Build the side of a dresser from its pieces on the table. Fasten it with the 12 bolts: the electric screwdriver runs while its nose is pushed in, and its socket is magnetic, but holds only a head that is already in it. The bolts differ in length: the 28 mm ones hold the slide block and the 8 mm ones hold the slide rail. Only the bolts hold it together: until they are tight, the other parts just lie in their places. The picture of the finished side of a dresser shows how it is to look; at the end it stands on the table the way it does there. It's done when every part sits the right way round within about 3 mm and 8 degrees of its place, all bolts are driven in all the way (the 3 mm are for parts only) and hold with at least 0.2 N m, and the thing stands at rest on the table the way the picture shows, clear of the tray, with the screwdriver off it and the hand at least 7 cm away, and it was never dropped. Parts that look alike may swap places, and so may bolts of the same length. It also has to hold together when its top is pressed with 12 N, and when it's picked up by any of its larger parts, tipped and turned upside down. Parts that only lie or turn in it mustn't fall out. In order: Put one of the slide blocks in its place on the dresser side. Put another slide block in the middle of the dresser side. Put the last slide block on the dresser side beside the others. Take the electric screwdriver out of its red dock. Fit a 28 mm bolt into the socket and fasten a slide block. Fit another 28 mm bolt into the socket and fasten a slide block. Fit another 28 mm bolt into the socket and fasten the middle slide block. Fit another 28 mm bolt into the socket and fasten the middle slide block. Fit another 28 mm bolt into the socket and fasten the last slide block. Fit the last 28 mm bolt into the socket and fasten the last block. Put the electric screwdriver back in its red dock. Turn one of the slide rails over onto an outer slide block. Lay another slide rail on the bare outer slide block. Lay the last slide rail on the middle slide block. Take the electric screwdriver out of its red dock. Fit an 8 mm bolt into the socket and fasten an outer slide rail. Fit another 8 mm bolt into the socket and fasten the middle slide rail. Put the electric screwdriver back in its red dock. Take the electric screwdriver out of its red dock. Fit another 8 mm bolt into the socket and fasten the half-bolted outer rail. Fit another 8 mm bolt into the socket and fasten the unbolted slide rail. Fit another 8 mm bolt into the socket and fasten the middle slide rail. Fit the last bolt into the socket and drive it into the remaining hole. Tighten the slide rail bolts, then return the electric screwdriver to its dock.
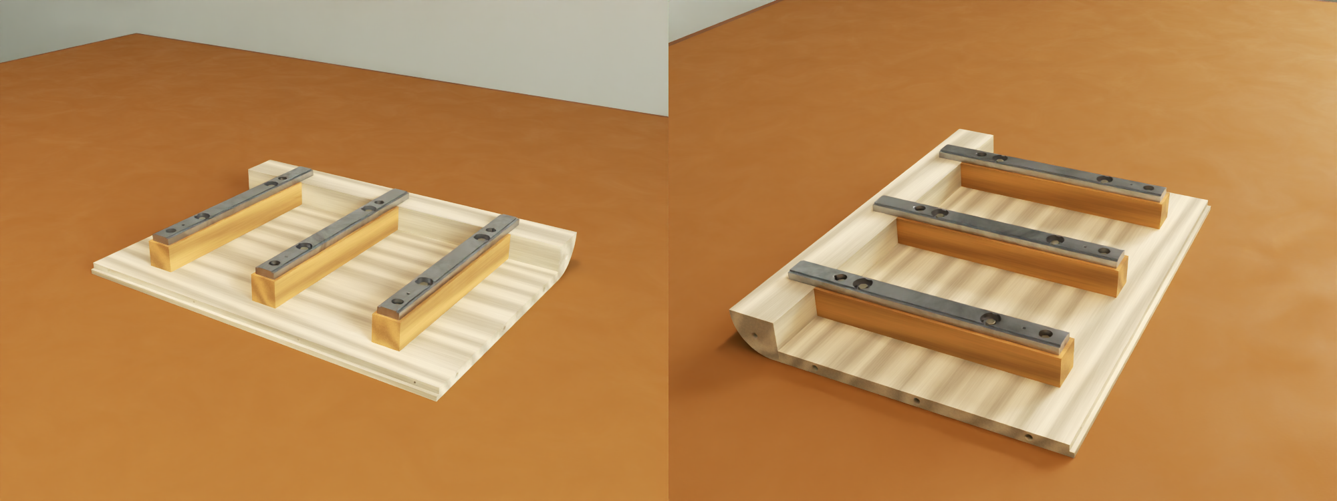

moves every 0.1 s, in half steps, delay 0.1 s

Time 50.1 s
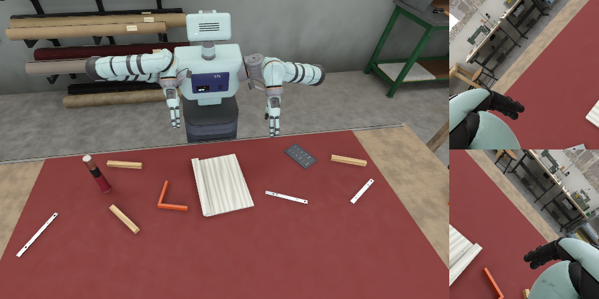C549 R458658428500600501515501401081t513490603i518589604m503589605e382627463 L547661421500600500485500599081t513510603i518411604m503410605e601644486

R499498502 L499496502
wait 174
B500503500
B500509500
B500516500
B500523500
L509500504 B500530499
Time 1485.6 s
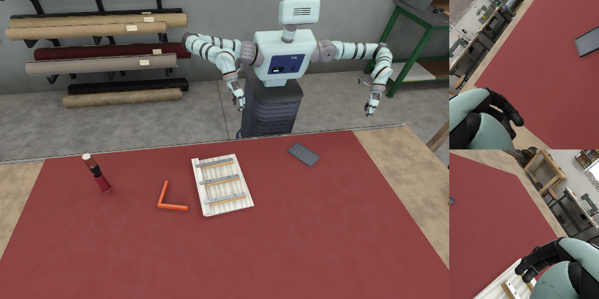C549 R519675468499600500547500412034t512516604i520563606m506563605e462638546 L687704494500600500521500598018t514482590i514439591m505464562e723665583

hold
hold
B499497500
B499491500
B498484500
B496477500
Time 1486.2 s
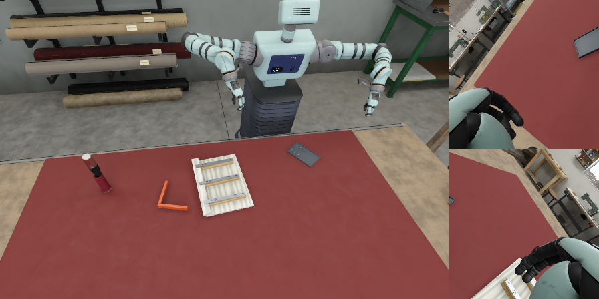C549 R518674468499600500547501412034t512516604i520563606m506563605e460638546 L685704494500600500521500598018t514482590i514439591m505464562e721665584

B495470500
B495464500
B494458499
B493451499
B492446500
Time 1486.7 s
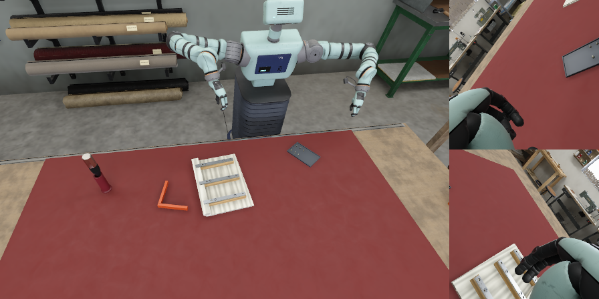C549 R497674468499600500547501412034t512516604i520563606m506563605e442638546 L665704493500600500521500598018t514482590i514439591m505464562e704665583

B491442500
B490439499
B490435499
B490432500
B490430500
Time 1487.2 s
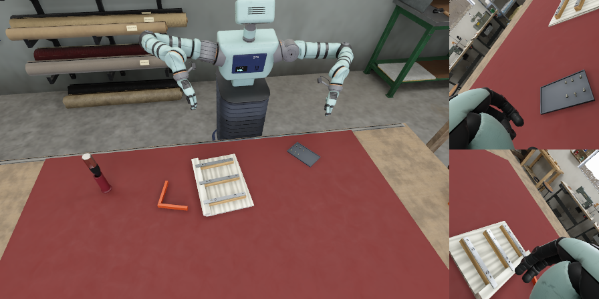C549 R463674469499600500547500412034t512516604i520563606m506563605e409638547 L630704494500600500521500598018t514482590i514439591m505464562e671665583

B490430499
B489430499
B489430499
B490431499
B490433500
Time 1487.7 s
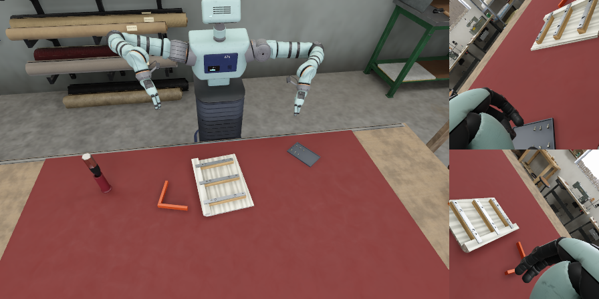C549 R423674469499600500547500412034t512516604i520563606m506563605e370638547 L591704493500600500521500598018t514482590i514439591m505464562e632665583

B490437500
B491440499
B492443499
B492448500
B493454500
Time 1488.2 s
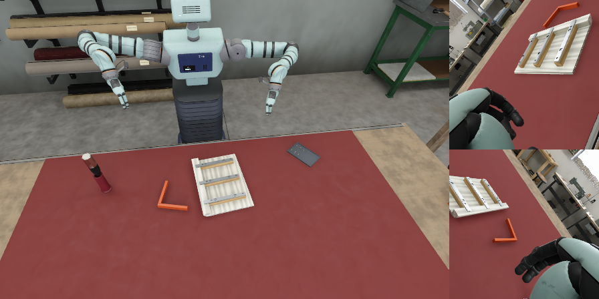C549 R389675469499600500547500412034t512516604i520563606m506563605e335638547 L556704493500600500521500598018t514482590i514439591m505464562e597665583

B494460500
R505494502500500500500 B495466500
R505496502 B496473500
B497480500
B498487500
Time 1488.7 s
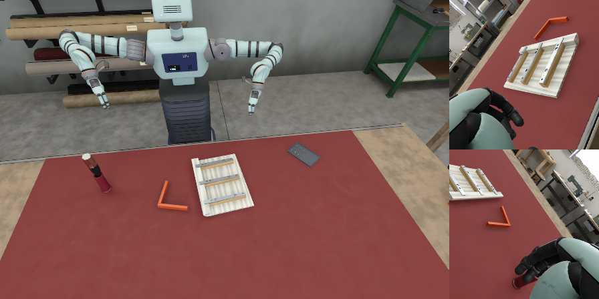C549 R369675469500600500547500412034t512516604i520563606m506563605e314638547 L537704494500600500521500598018t514482590i514439591m505464562e576665583

B499494500
hold
hold
hold
hold
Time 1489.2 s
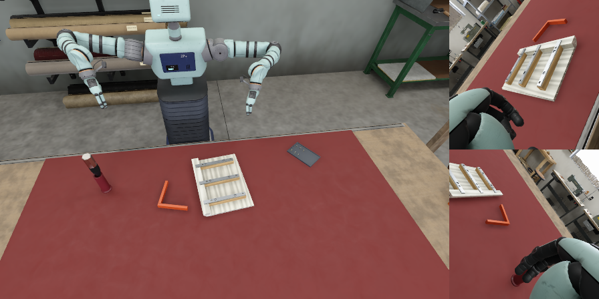C549 R368674469499600500547500412034t512516604i520563606m506563605e311638548 L535704494500600500521500598018t514482590i514439591m505464562e572665583

hold
hold
hold
hold
hold
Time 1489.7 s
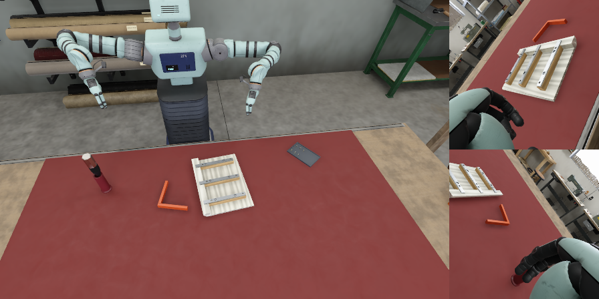C549 R367675469500600500547500412034t512516604i520563606m506563605e311638548 L535704494500600500521500598018t514482590i514439591m505464562e572665583

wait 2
Rt500498501i500503501m500501501
Rt500490501i500511501m499507501
Rt500481500i499517500m499517501
Rt501478499i498522498m498523500
Rt501482498m498520499
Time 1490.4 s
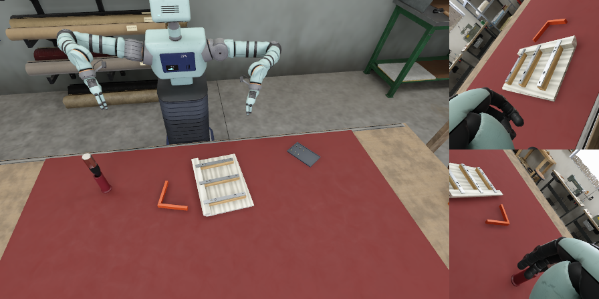C549 R367675469499600500547500412060t512503605i519577607m505574607e311638548 L535704494500600500521500598018t514482590i514439591m505464562e572665583

hold
hold
hold
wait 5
R500498500t500508501i500496501m500496500
R500498489500504500500t500514501i500491501m500490500
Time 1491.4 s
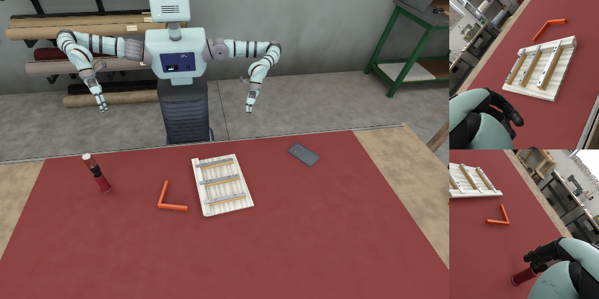C549 R367675469499600500547500412081t513490603i518588605m503590605e311638548 L535704494500600500521500598018t514482590i514439591m505464562e572665583

R502496472500510500500t500508501i500488501m500488500
R501494445500520500500t499505500i500492499m500489500
R500496423500526500500t499504500i500499499m500495500
R499498410498530499500t500502500m501500500
R499502405497532501500t500507500i500497500m500498500
